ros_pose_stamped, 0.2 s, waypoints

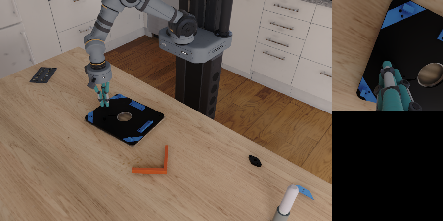R 535 -48 815, 0 0 -100, -95 30 0, 11. Base. Camera 1121 883 1651, -56 -52 -64, -68 73 0
pose: {position: {x: 0.5354, y: -0.0481, z: 0.8145}, orientation: {x: 0.592, y: -0.806, z: 0.001, w: 0.003}}
gripper: {position: 0.0110}
base: {forward: 0.0000, left: 0.0000, turn_left: 0.000}

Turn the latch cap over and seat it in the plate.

pose: {position: {x: 0.5484, y: -0.0109, z: 0.8119}, orientation: {x: 0.579, y: -0.815, z: 0.000, w: -0.002}}
gripper: {position: 0.0087}
